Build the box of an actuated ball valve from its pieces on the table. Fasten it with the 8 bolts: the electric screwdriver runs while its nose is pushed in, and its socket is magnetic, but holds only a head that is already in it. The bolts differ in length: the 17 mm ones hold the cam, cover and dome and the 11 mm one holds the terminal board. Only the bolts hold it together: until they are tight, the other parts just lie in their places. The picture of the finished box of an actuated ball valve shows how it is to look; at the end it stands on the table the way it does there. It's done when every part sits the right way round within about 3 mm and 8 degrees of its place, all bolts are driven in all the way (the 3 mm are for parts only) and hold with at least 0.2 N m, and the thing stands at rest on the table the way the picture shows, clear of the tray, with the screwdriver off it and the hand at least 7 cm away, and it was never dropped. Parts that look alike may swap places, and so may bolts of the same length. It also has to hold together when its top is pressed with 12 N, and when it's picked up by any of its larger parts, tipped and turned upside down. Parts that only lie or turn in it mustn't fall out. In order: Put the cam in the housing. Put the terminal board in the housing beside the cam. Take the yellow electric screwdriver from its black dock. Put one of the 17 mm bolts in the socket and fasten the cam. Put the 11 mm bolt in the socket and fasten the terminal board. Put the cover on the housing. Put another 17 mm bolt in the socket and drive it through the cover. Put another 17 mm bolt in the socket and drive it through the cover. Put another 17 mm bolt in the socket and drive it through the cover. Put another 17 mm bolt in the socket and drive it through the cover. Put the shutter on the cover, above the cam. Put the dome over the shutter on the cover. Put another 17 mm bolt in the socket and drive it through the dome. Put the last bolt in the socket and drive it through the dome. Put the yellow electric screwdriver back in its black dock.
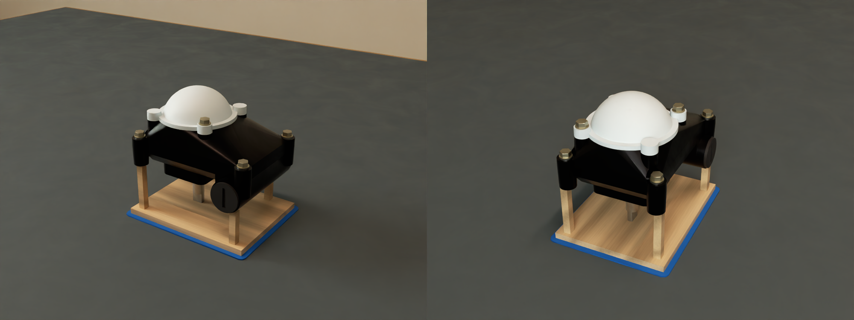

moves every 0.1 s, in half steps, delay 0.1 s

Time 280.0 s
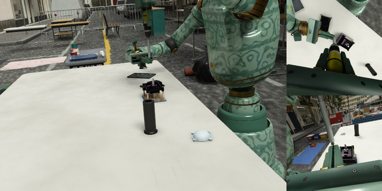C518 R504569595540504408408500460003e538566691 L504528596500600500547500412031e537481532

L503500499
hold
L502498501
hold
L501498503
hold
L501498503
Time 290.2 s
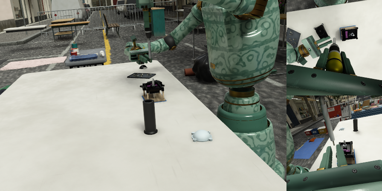C518 R502569600539514409408500460013e537562695 L505529594500600500480500402031e535487530

R489500539506496523503 L509500451500492500500
R490506551510494537500 L504508435500488500500
R490510563514490548495 L499520419498486499500
R495512567516486553500 L493534418498484499500
R498514566516482553500 L489546429500484500500e517544446
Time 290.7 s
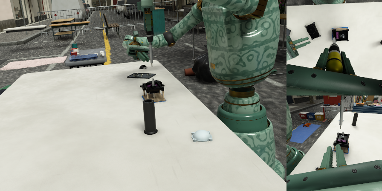C518 R499570613537534413415475454011e537558703 L506532577500600500489500401031e540489516

R499514567516478551500 L493552456500488500500
R498512569518476552500 L499552484
R502512571519474550500 L502540501
R505518570520470549503 L503528504
R504518567521468547500e515482523 L502516501
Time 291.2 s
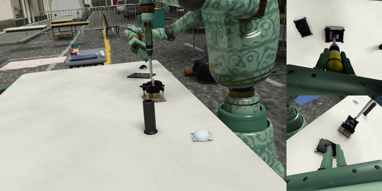C518 R499575632530564429447449432011e539551714 L504546569500600500496500400031e542499508

R503518569522466545496 L503510499
R503520569524462541500 L502504501
R504522567525460540500 L502502501
R504520567524458537500 L502500501
R503518569527458534500 L502498501
